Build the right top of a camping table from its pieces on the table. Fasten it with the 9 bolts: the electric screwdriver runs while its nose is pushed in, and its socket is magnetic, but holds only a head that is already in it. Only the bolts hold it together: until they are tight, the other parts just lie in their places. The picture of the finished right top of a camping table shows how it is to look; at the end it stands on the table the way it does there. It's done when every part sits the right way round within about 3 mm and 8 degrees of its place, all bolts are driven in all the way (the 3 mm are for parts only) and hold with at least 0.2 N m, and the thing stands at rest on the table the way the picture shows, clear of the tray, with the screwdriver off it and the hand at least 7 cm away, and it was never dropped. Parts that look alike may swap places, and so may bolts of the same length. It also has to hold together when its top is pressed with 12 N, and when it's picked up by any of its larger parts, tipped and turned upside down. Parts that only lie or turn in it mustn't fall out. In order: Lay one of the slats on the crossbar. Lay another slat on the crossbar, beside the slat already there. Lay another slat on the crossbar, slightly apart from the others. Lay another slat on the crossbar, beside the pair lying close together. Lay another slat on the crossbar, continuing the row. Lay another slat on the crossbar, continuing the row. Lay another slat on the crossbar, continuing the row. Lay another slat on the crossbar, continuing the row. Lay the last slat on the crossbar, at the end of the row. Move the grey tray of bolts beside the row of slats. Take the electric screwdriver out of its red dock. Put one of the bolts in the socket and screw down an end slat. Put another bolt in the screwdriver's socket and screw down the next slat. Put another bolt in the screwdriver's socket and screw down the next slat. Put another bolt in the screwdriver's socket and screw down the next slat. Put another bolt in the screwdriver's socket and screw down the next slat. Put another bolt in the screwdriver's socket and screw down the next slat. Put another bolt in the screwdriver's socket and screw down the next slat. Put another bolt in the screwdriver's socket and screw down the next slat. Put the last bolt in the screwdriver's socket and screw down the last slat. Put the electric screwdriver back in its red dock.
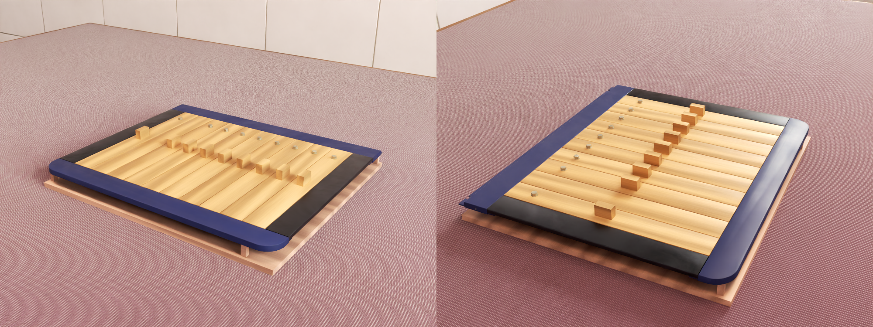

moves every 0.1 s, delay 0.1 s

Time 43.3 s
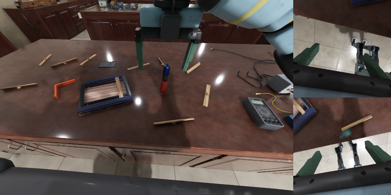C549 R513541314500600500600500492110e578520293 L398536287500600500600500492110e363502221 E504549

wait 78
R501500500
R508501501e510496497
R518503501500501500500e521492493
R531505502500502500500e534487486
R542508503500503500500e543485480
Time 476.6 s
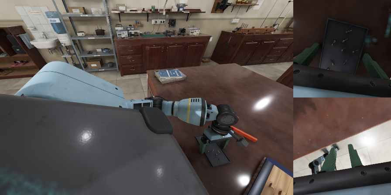C541 R579598142500600500499500400031e528513093 L585633303504597475402500483110e510592340 E570541

L500471500
L500468500
L500474500
L500483500
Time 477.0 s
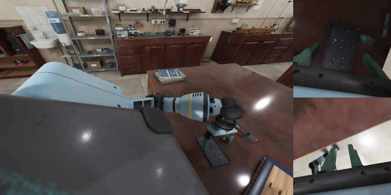C541 R579598142500600500499500400031e528513093 L585621303505597475402500483110e512588342 E570541

L500492500
L500497500
hold
hold
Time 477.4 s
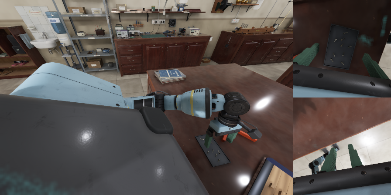C541 R579598142500600500499499400031e528513093 L585616303505597475402500483110e513586342 E570541

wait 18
E496500
E482499
E460498
E433497
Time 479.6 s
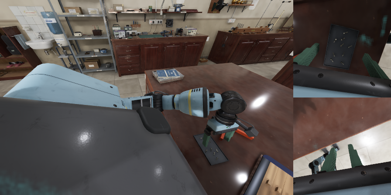C541 R582598146500600500503500400031e533513094 L582616306506597475402500479110e509587343 E568541

E407495
E382494
E361492
E344492
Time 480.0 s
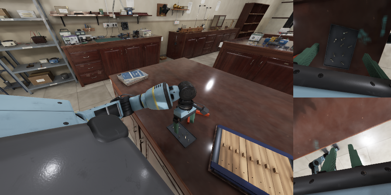C540 R610598185500600500542499409031e585513119 L546617332515597479419500441110e464587337 E544540

E333491
E327491
E327491
E333491
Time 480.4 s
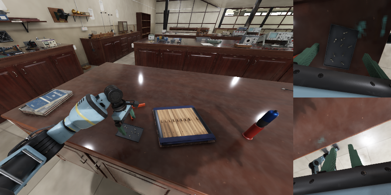C538 R613599269500600500592499460031e639514203 L467618336525597495478500402110e403588286 E503537

E343491
E359492
E378493
E402495
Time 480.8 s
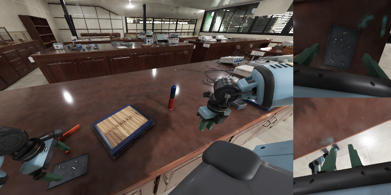C535 R565600331501600500596500526031e626515295 L409618292523597511544500410110e391588213 E464535

E429496
E459498
hold
hold
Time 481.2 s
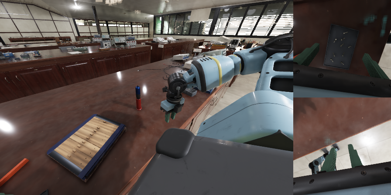C534 R532600345500600500584500554031e601515330 L395619262518597518569500427110e401589181 E447534

hold
hold
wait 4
L500499494499497500500
L501497486498492499500e498498487
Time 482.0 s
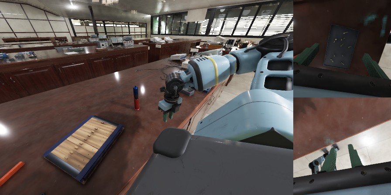C534 R531600345500600500584500555031e600515331 L394619261518597518570500428110e402589179 E446534

L502494474496483498500e495491473
L503491461494475498500e495488462
L503490454493471498500e495484455
L503490454493471498500
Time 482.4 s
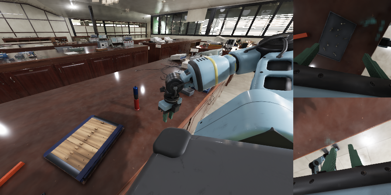C534 R530600346500600500584500555031e600515331 L395616250516597516585495447110e400586168 E446534

L503488452493470498500e502486457
L504487450493468498500
L505488448493467498500
L504488448493467498500
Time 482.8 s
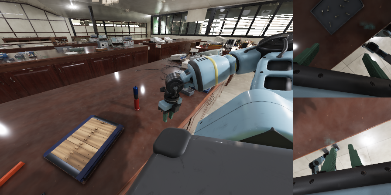C534 R531600346500600500584500555031e600515331 L396611229511599513599490492110e401580149 E446534

L503488448493467499500
L503488449494467500500
L504487448494467500500
L504487448495467500500
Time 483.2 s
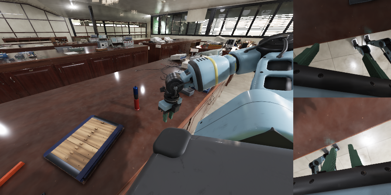C534 R531600346500600500584500555031e600515331 L398606206507599508590491542110e407569128 E446534

L503487451496468501500
L503488453496469501500
L503489455496471501500e537437472
L503491457496472501500
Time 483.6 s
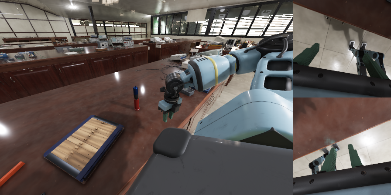C534 R531600346500600500584500555031e600515331 L399601184503600504560496580110e420545109 E446534

L502495466498477502500
L502501478499486501500
L500502489499494500500
hold
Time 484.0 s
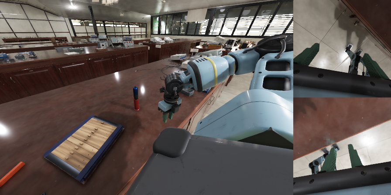C534 R530601346500600500584500555031e600516332 L400599170500600501530500595110e433527102 E446534

hold
L500500500500500500500
hold
Re502506499
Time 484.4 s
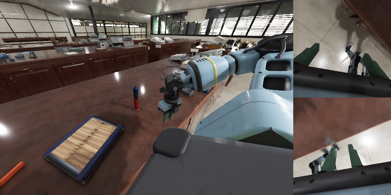C534 R530601346500600500584500555031e600516332 L399600169500600500529500596110e433527102 E446534

Re506515501
Re509522503
Re508522503
Re506521503
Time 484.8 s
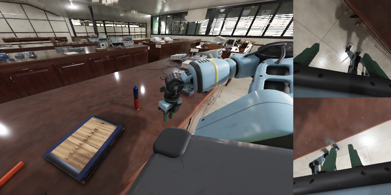C534 R530600345500600500584500555031e602521332 L400599169500600500529500596110e434526102 E446534

Re506520503
Re505519502 L500499500
Re503517502
Re503516502
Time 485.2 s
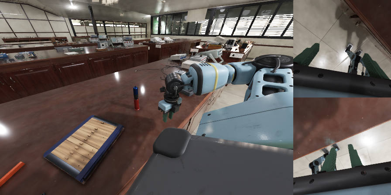C534 R531600345500600500584500555031e605529333 L400599169500600500529500596110e434526102 E446534

Re503514501 L500500500
Re502514501
Re502513501
Re501512501
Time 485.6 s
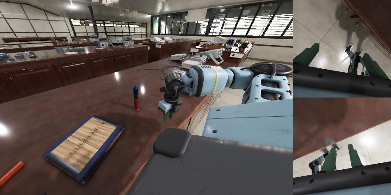C534 R531600346500600500584500555031e606536333 L400599169500600500529500596110e434526102 E446534

Re501511501
Re501511501
Re501510500
Re500510500
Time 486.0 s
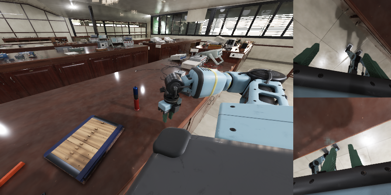C534 R530601346500600500583500555031e606541334 L400600169500600500529500596110e434527102 E446534

Re500511500 Le501498500
hold
hold
hold
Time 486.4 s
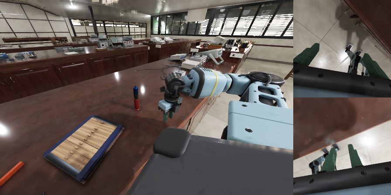C534 R531600345500600500584500555031e607544334 L400599169500600500529500596110e434525102 E446534

hold
hold
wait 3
R497498504500501500500
R492496510500502500500
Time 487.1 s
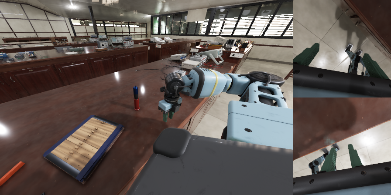C534 R531600346501600500584500555031e607544334 L400599169500600500529500596110e434525102 E446534

R485493520500504500500
R478489530500507500531
R472485537500509500500
R468483541500510500500
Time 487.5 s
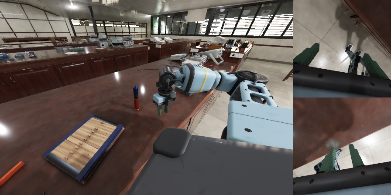C534 R523596356500600500588500548042e600545339 L400599169500600500529500596110e434525102 E446534

R467483541500510500500
R468484541501509500500e461500519
R470484540501509500500
R470485540501509500500e460497514
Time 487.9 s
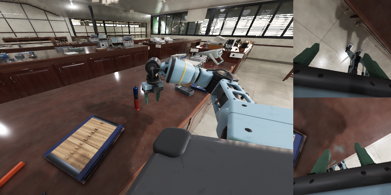C534 R509590374500600500594500535062e583549350 L399600169500600500529500596110e433527102 E446534

R470486539501509500500 Le502503500
R469483540501509501500e456494511
R470484540501509500500
R470481541502509500500
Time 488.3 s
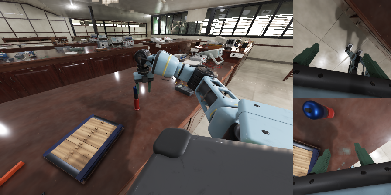C535 R496581391500600499598500522062e564546355 L400598169500600500529500596110e434525102 E446534

R471487538501509500500
R474489535501508500500
R481493528501506500500
R489497517
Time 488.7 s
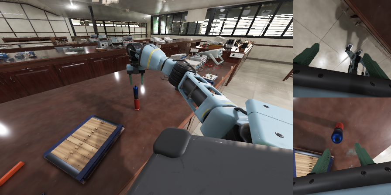C534 R485576407500600499600500509062e541541356 L400599169500600500529500596110e434525102 E446534

R496501508502502500500
R499501504
hold
hold
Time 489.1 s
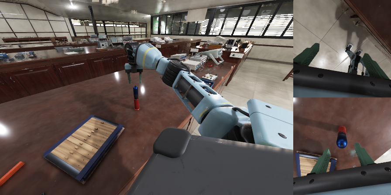C534 R483576410500600500600500506062e533539355 L400599169500600500529500596110e434525102 E446534

hold
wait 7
R500503500
R500509499
R500516499
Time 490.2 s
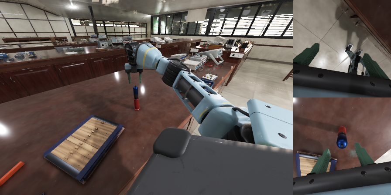C534 R483577410500600500600500507062e534539355 L400599169500600500529500596110e434525102 E446534

R500524499
R500531499
R500535499
R500533500
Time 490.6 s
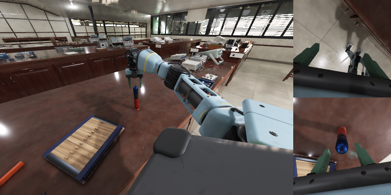C534 R483586410500600500600500507062e537544356 L400599169500600500529500596110e434525102 E446534

R500527500
R500520500
R500513500
R500507500
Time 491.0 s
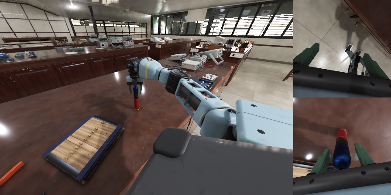C534 R483599409500600500600500507062e538550356 L400599169500600500529500596110e434525102 E446534

hold
R500501500
R500500500500500501460
R500500500500500500460
